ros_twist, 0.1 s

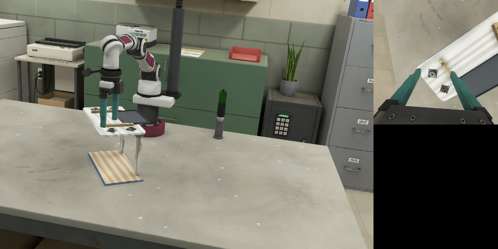R 544 14 224, 0 0 -100, -100 8 0, 76. Camera 1778 473 669, -94 -15 -32, -19 98 9

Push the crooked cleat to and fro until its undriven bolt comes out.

twist: {linear: {x: -0.023, y: 0.000, z: -0.002}, angular: {x: 0.00, y: -0.02, z: -1.77}}
gripper: {position: 0.060}
